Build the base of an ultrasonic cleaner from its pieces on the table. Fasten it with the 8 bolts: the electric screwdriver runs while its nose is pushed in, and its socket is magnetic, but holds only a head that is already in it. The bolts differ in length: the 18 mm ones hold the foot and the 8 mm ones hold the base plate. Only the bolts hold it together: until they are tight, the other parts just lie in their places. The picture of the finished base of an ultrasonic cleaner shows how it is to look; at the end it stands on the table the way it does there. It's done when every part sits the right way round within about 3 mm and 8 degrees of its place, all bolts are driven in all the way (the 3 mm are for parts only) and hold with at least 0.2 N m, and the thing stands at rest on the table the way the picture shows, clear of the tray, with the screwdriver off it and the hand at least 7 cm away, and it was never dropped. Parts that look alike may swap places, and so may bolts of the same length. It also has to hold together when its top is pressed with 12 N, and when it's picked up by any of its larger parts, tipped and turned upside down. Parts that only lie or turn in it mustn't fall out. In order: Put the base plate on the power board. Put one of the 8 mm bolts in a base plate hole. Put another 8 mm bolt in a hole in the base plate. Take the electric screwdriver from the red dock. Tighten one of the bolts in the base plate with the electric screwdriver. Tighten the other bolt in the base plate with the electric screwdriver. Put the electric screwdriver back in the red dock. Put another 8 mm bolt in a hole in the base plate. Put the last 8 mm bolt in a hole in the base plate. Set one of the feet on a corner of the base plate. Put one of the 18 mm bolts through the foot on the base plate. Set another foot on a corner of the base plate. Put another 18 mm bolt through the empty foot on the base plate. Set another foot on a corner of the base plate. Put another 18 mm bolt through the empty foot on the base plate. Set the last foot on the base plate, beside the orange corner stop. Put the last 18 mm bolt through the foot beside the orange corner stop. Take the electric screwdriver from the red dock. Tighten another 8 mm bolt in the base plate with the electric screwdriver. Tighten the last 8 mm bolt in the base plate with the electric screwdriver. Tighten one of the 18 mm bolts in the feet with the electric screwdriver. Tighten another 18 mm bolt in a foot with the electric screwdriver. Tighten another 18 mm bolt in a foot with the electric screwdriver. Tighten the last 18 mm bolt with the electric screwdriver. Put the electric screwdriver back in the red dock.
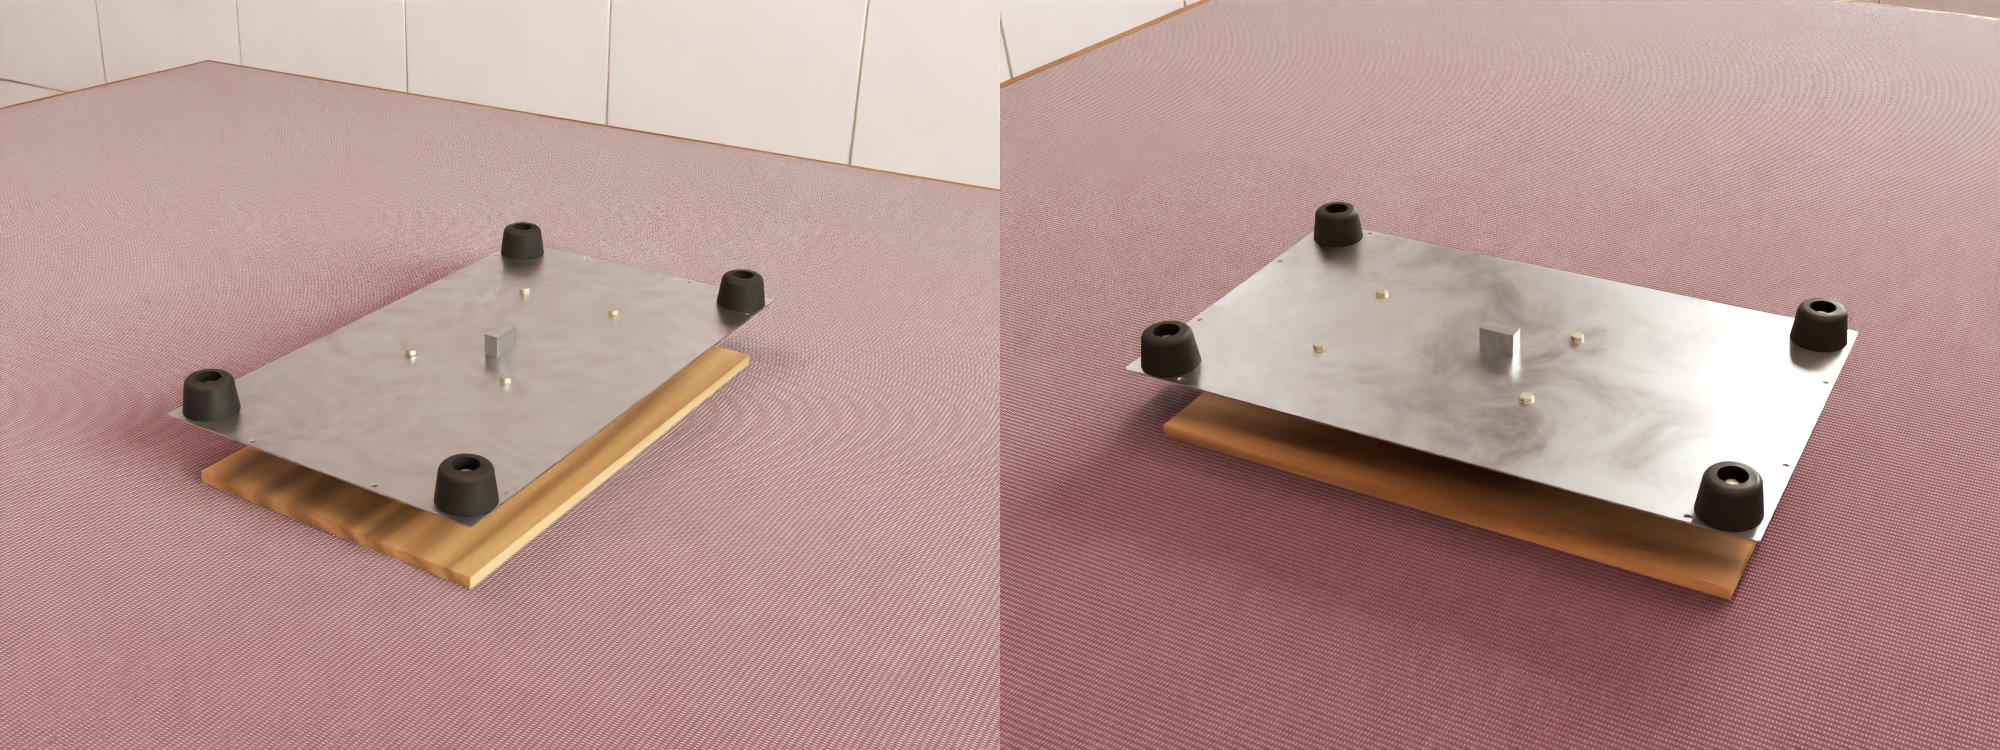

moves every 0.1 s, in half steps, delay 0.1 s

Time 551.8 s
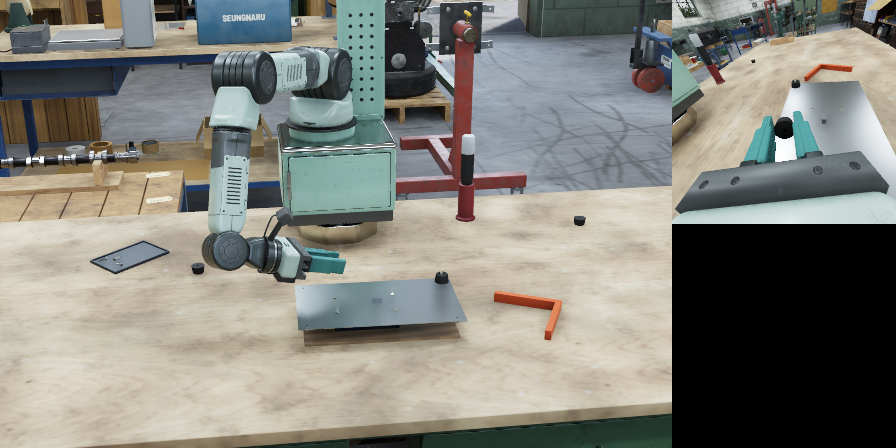C521 R498677653592525530531499405027e454590674

R449532506502528486500
R475532504502512493500
R494524502
R501514502
R500504500
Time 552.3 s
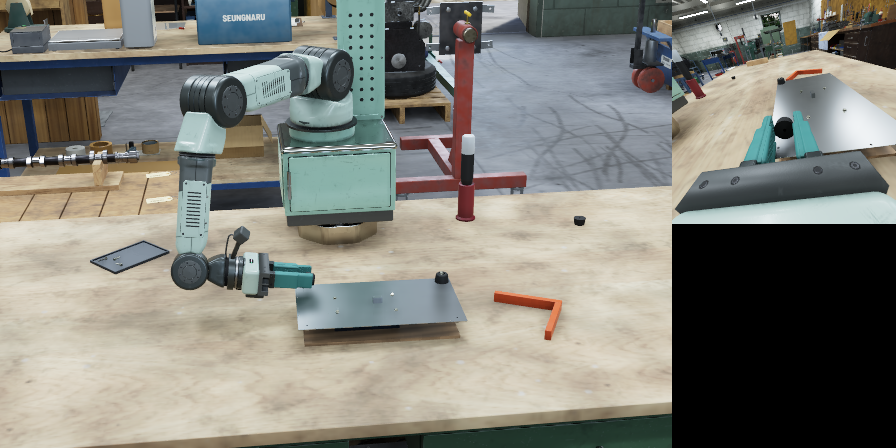C521 R486685654599514510510500400027e441602680

hold
hold
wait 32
R500502500
R500508500
R500510500
